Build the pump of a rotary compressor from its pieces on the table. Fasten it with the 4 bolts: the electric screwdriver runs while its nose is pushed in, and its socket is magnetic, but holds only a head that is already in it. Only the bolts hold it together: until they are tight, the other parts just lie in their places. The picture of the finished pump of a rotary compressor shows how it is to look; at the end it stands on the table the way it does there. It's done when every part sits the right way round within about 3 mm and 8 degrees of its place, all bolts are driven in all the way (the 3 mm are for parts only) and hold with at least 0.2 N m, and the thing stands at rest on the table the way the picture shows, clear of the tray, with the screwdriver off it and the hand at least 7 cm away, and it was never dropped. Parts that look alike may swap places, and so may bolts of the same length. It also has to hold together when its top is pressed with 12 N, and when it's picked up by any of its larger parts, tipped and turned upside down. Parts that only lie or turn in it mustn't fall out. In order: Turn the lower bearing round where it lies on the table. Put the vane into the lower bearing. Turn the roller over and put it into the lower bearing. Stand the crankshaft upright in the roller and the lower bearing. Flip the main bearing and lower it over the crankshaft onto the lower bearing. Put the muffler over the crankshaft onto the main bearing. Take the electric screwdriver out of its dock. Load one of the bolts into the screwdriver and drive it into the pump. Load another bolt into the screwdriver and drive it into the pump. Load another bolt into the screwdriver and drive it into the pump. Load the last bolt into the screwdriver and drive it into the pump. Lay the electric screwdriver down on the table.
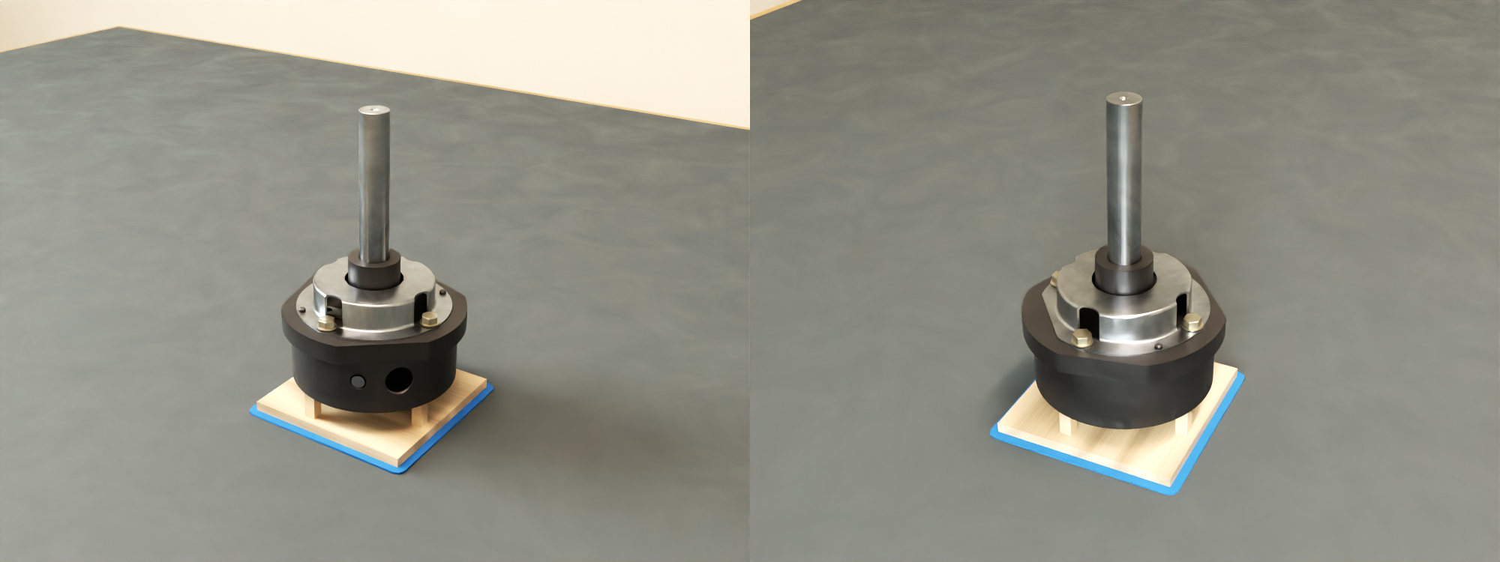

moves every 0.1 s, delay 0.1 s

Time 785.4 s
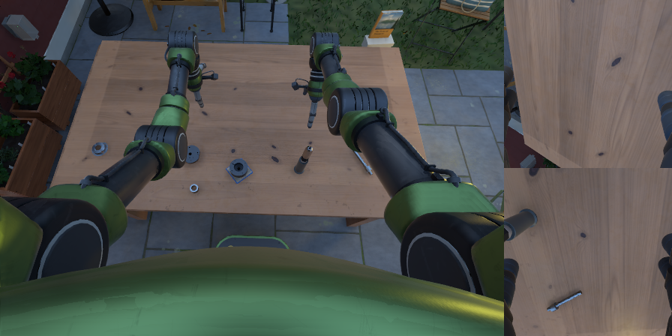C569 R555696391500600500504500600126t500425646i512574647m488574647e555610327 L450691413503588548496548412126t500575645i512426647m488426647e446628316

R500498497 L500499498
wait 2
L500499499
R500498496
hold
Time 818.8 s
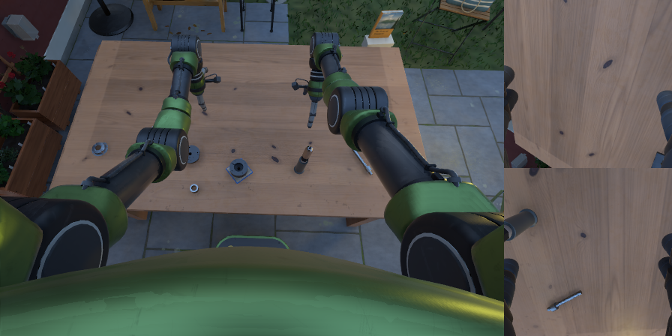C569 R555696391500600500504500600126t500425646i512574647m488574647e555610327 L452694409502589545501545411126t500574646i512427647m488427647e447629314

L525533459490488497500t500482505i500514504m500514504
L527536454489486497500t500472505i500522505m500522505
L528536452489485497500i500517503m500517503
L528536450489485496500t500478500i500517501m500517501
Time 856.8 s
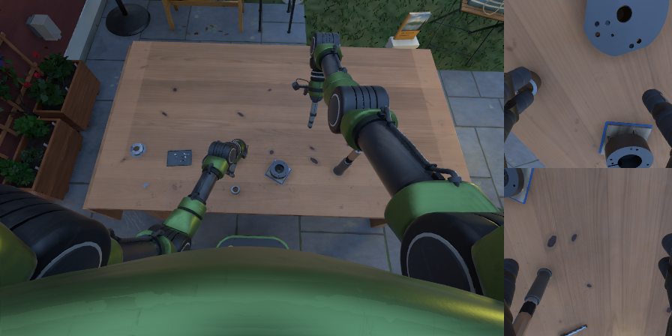C570 R559698386501600500503500600126t500425646i512574647m488574647e561612322 L490739344501600500552500586102t500560646i512441647m488441647e454655252

hold
hold
hold
hold
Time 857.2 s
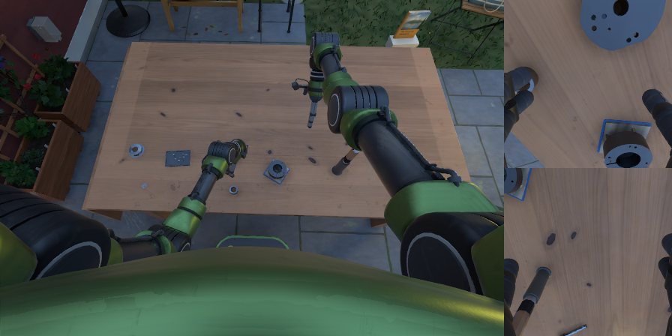C569 R553696388500600500503500600126t500425646i512574647m488574647e553610324 L483737347500600500552500586102t500560646i512441647m488441647e445653254

hold
hold
hold
hold
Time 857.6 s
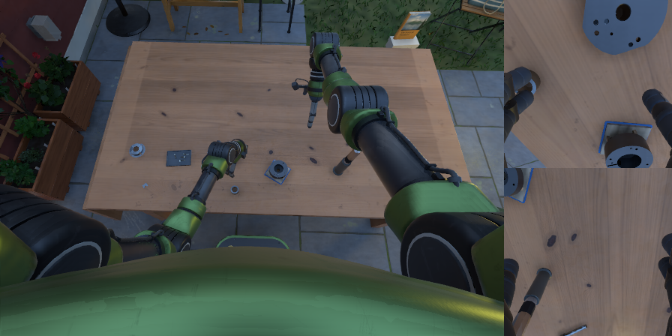C569 R556694383500600500503500600126t500425646i512574647m488574647e556608319 L486735342501600500552500585102t500560646i512441647m488441647e448651250

hold
hold
hold
Lt500501500i500498500m500498500
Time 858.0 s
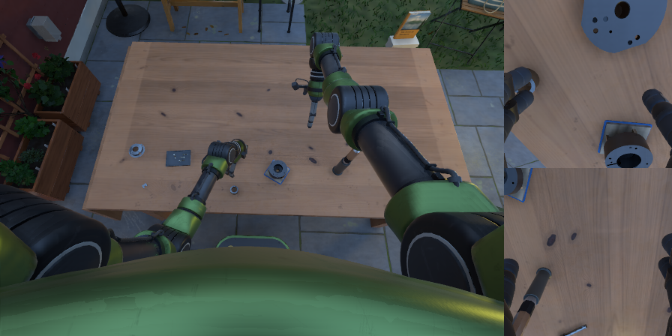C569 R554696388500600500503500600126t500425646i512574647m488574647e554610324 L484737346501600500552500586102t500560646i512441647m488441647e447653254

Lt500506500i500494500m500494500
Lt500511500i500489500m500489500
Lt500511500i500488500m500488500
Lt500509500i500490500m500490500
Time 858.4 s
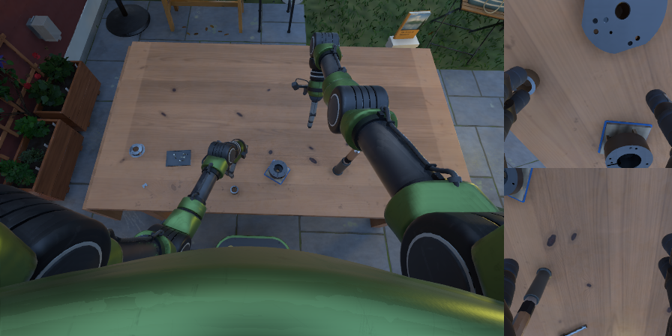C569 R555694383500600500503500600126t500425646i512574647m488574647e556608319 L486735342501600500552500585118t500568646i512433647m488433647e448651250

hold
hold
hold
Li500501500
hold
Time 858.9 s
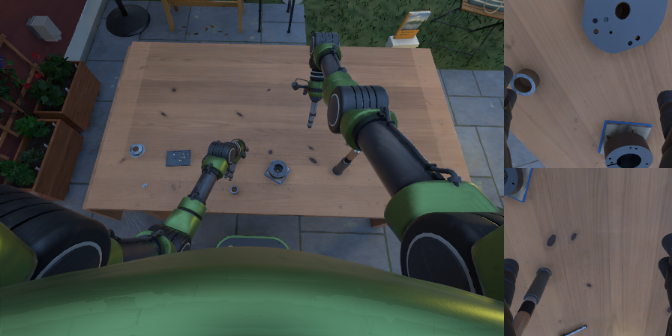C569 R555694383500600500503500600126t500425646i512574647m488574647e555608319 L485735342501600500552500585126t500575646i512426647m488425647e448651250

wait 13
L499500499
L495501499500499500500
L489502498500497500500m500501500
L479503497500494500500t500496501i500503501m500504501
L468505496500491500500t500490503i500507502m500508502
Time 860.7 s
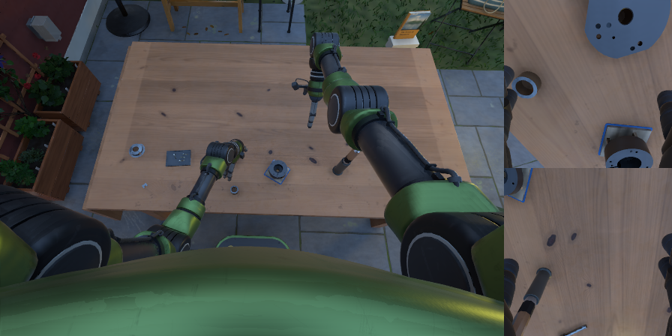C569 R555694383500600500503500600126t500425646i512574647m488574647e555608319 L483736342501600499551500586126t500575646i512426647m488426647e447651249

L455506494500488500500t500481505i500515504m500515504
L445507493500486500500t500479505i500517504m500516504
L437508490500483501500t500474503i500520503m500520503
L434508490500482501500
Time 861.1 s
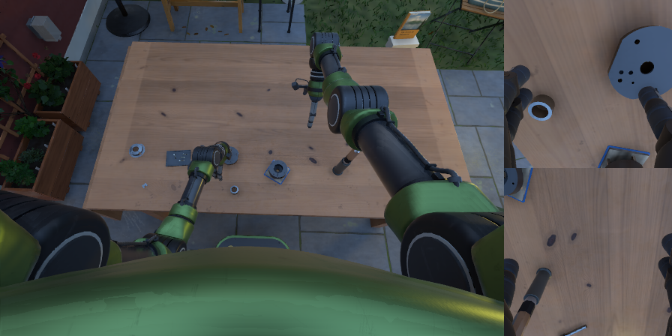C569 R555694382500600500503500600126t500425646i512574647m488574647e555608319 L465738340501600499536500593090t500551652i512445651m488444652e445651244

L433508488499481501500t500486499i500511500m500511500
L433507489499481502500t500493498i500507499m500507499
L433508488500481502500t500493497i500507498m500507498
L432508488500481502500t500494496i500506497m500506497
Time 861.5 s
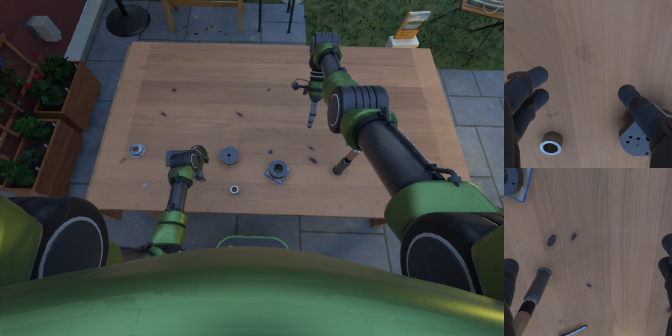C569 R555694383500600500503500600126t500425646i512574647m488574647e556608319 L446741337501600499517501599064t500537650i512456651m488456651e445651240

L432507487500481502500t500491495i500509497m500509497
L432507487500481502500t500485492i500516494m500516494
L432506486500481502500t500484492i500518494m500518494
L432506486500480502500t500490495i500512496m500512496
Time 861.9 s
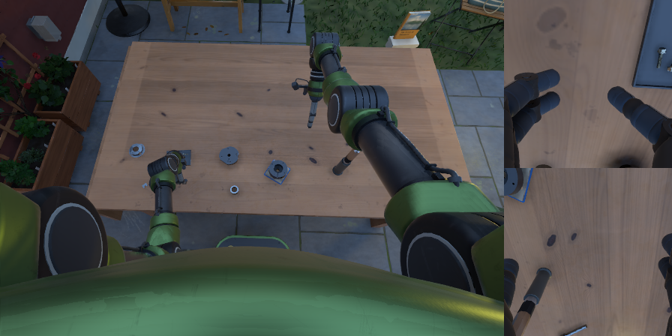C569 R555694383500600500503500600126t500425646i512574647m488574647e556608319 L420744333501600499492501600031t500521642i512473645m488473645e446651241

L433506485500480502500t500495496i500506497m500506497
L433506484500480502500t500495493i500509491m500509491
L434507484500480501500t500506491i500501488m500501488
L436508485500480501500t500507492m500498490
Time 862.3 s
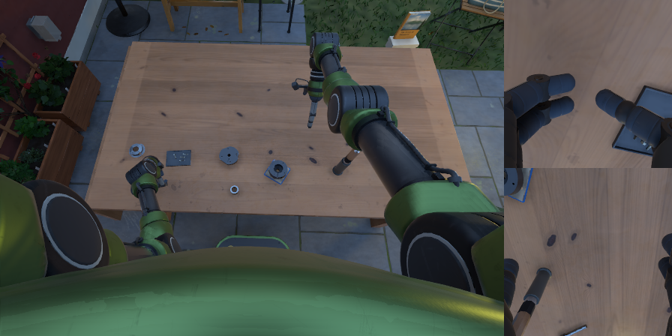C569 R555694383500600500503500600126t500425646i512574647m488574647e556608319 L397746328500600499469501595015t500515634i512484636m488484636e444651245

L444508487501482501500t500507495i500495494m500495494
L453507488501485501500
L465505490501488501500i500499499m500499499
L477503492500492501500
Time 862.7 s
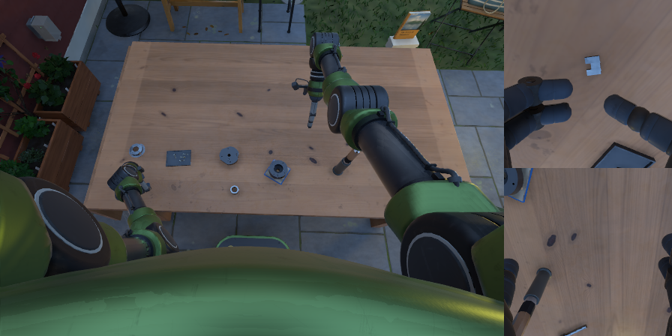C569 R555694383500600500503500600126t500425646i512574647m488574647e556608319 L381749324500600500452500588026t500522630i512479630m488479630e439651251

L488501495500495501500
hold
L498499499500499500500
hold
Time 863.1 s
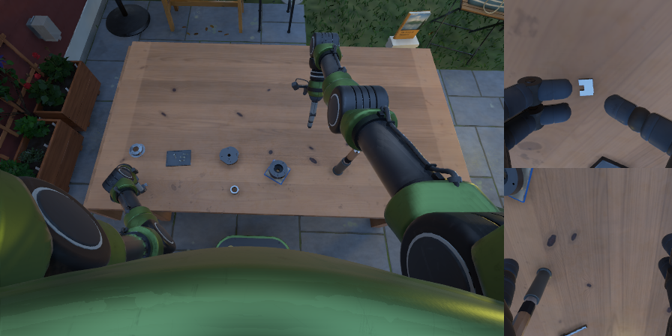C569 R555694383500600500503500600126t500425646i512574647m488574647e556608319 L378749323500600500448500586026t500522630i512479630m488479630e438651251

hold
hold
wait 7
L501500499
L500504499
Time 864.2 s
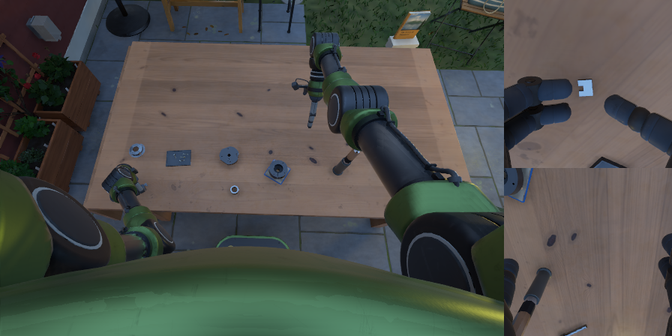C569 R555694383500600500503500600126t500425646i512574647m488574647e556608319 L377749323500600500448500586026t500522630i512479630m488479630e438651252

L500508498t500499500
L499514497500499500500i500501500m500501500
L500518496i500500501m500501500
L500518496t500497498i500502499m500503499
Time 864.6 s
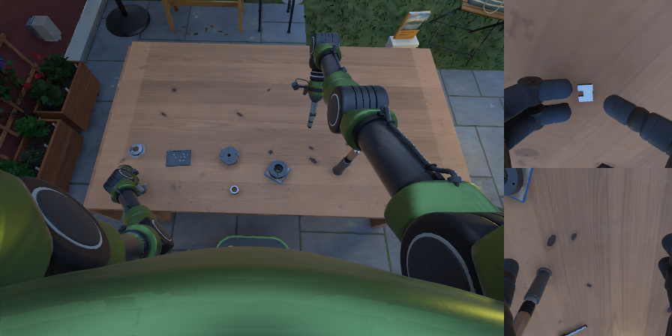C569 R555694383500600500503500600126t500425646i512574647m488574647e556608319 L377753323500600500448500585025t500521629i512479630m488479630e436650253

L500515497t500494497i500505498m500505498
L500511498t500491495i500507497m500507497
L501507498t500492496i500506498m500506498
Lt500504503i500498502m500498502
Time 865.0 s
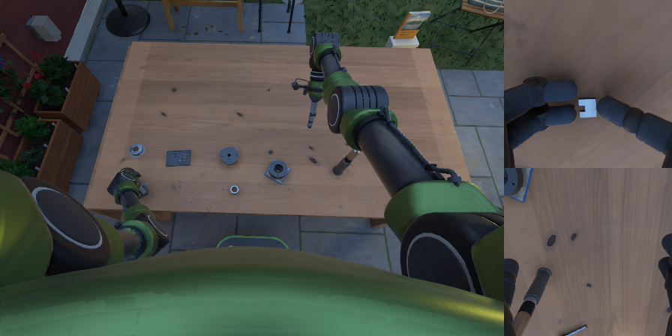C569 R555694383500600500503500600126t500425646i512574647m488574647e556608319 L377758322500600500447500585011t500513625i512485628m488486628e433650256

hold
hold
hold
hold
hold
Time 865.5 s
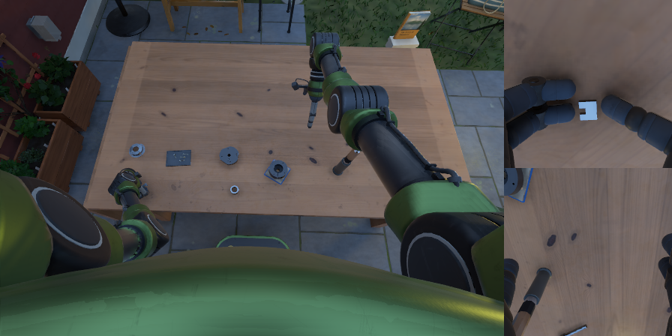C569 R555694383500600500503500600126t500425646i512574647m488574647e556608319 L377759322500600500447500585021t500520629i512481631m488482631e433650256

L500500499
L500501499
L500502499
Lt500499500i500501500m500501500
L501502499
Lt500497499i500503499m500503499
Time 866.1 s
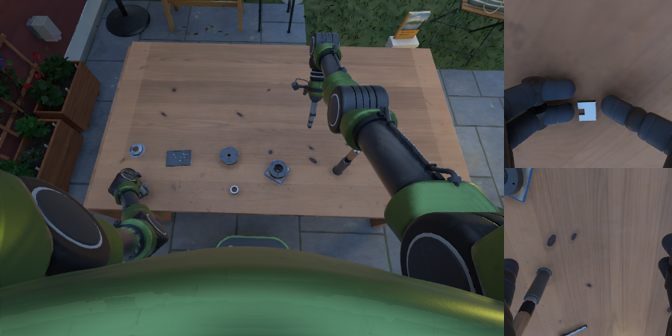C569 R560693388500600500504500600126t500425646i512574647m488574647e560607325 L381758328500600500448500585020t500519629i512482631m488482631e437649262

Lt500494497i500505498m500505498
L501502498t500492496i500506497m500506497
L501502498t500495498i500504498m500504498
Lt500496499i500504499m500504499
